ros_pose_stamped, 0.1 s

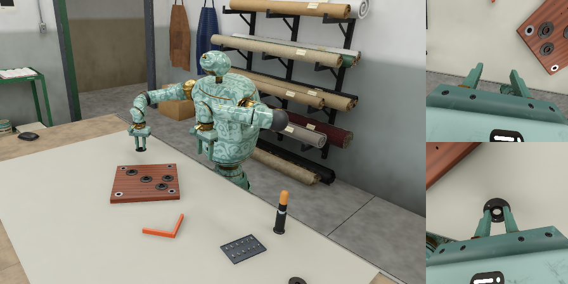R 461 -247 71, 0 1 -100, 65 -76 -1, 27. L 438 282 233, 0 0 -100, 0 -100 0, 60. Base. Camera 1249 1229 863, -61 -67 -42, -75 66 4
right_pose: {position: {x: 0.4611, y: -0.2465, z: 0.0707}, orientation: {x: -0.938, y: -0.347, z: -0.001, w: 0.003}}
right_gripper: {position: 0.0267}
left_pose: {position: {x: 0.4379, y: 0.2821, z: 0.2333}, orientation: {x: -1.000, y: -0.001, z: 0.000, w: 0.002}}
left_gripper: {position: 0.0598}
base: {forward: 0.0000, left: 0.0000, turn_left: 0.000}

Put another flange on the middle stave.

right_pose: {position: {x: 0.4779, y: -0.2001, z: 0.0690}, orientation: {x: -0.898, y: -0.439, z: -0.004, w: 0.003}}
right_gripper: {position: 0.0007}
left_pose: {position: {x: 0.4379, y: 0.2822, z: 0.2332}, orientation: {x: -1.000, y: -0.001, z: 0.000, w: 0.002}}
base: {forward: 0.0000, left: -0.0002, turn_left: 0.000}
